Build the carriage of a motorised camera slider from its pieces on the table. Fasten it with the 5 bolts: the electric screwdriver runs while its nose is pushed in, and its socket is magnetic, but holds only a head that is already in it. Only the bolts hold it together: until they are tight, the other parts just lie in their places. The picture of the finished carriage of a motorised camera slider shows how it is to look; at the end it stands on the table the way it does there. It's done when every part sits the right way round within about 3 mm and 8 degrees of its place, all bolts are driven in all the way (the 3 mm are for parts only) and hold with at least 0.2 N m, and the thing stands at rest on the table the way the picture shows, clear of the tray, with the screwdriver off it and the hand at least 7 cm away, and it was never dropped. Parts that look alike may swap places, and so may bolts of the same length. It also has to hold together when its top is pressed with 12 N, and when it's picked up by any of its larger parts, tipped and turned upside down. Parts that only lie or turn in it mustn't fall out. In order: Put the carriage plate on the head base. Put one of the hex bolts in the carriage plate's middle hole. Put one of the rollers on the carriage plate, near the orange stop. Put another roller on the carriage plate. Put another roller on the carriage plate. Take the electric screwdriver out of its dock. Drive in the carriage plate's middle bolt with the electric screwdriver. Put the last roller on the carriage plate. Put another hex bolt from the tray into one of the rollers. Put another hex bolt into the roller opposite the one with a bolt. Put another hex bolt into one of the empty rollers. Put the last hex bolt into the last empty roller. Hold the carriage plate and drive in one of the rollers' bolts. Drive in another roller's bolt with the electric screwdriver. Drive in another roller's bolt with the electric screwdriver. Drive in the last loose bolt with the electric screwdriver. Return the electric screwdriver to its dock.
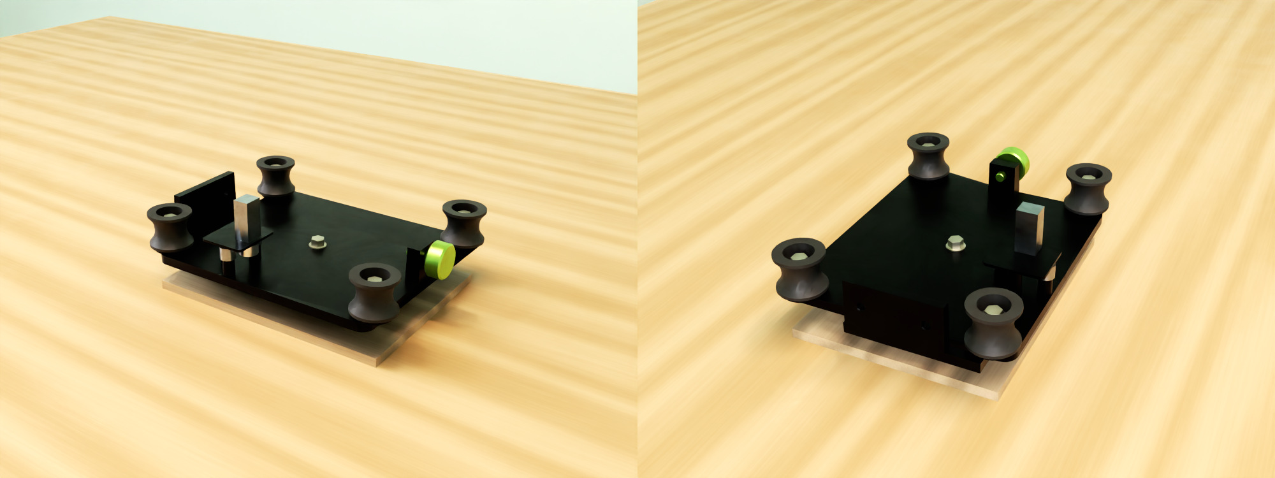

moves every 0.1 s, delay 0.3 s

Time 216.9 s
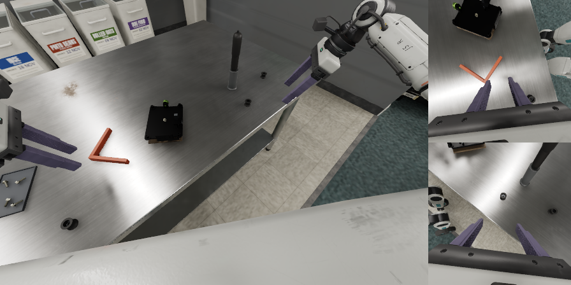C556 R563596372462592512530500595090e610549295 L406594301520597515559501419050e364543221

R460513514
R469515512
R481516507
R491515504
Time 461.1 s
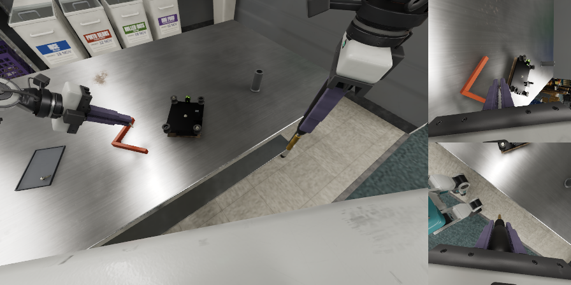C555 R554569311499600500546500589035e621526290 L429603343556572540563431535008e375562242

L541492518530518504500
L541492518531517505500
L540492517531515505500
L539492516532513506500
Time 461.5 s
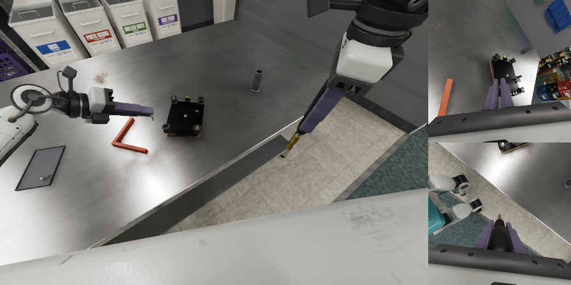C555 R554568311499600500546500589035e621526290 L450599352568555549571433477008e383572248

L539492516532512506500
L538493516531511506500
L536494515530509506500
L528497511524506505500
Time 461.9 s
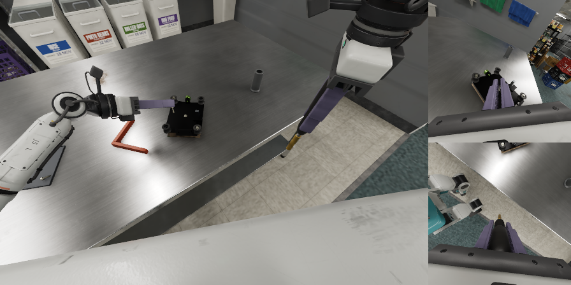C555 R554568311499600500546500589035e621526290 L465595359575539554566456440008e390579252

L519501507517504504500
L510501504510502502500
L504501501
L501501500
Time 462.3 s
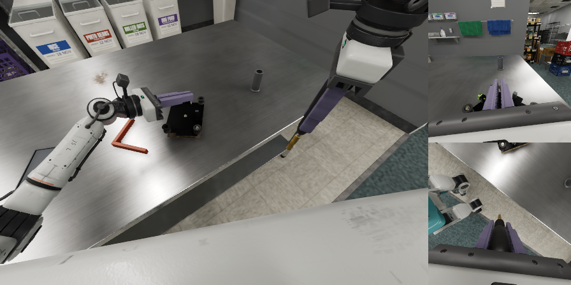C555 R554569311499600500546500589035e621526290 L480593365580523556559492420008e403587256

hold
hold
hold
hold
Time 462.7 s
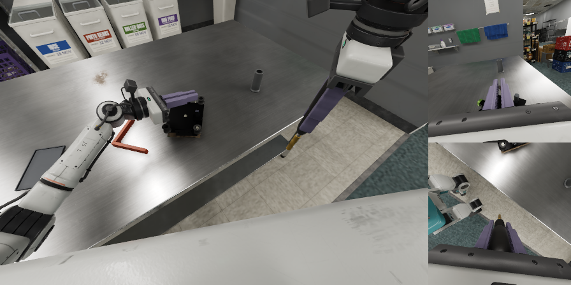C555 R554568311499600500546500589035e621526290 L483593366580519557558500418008e406589257

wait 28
L500500501
L501501503
L503502509
L505503515
L507503518
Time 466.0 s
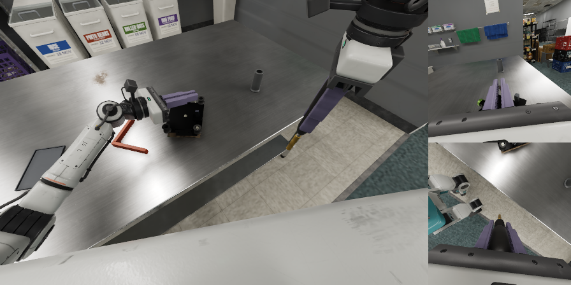C555 R554568311499600500546500589035e621526290 L483594367580519556557500418008e406589257

L507504519
L505506517
L504507513
L502508507
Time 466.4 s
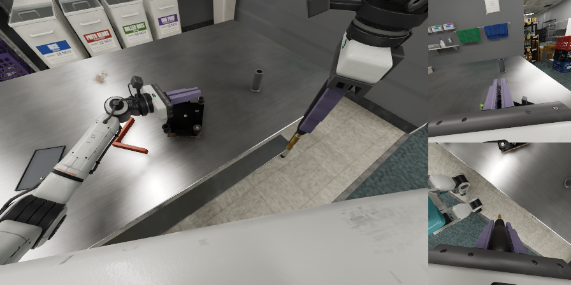C555 R554568311499600500546500589035e621526290 L486595373580519556557500418008e410588262

L501508503
L500508500
L500507500
L500505500
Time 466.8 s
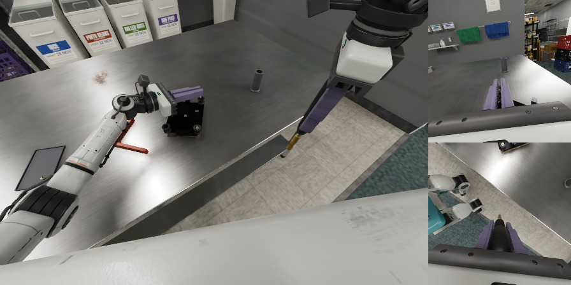C555 R554568311499600500546500589035e621526290 L487598378580519556557500418008e415587266

L500503500
L499503500
L499503500
L500502500
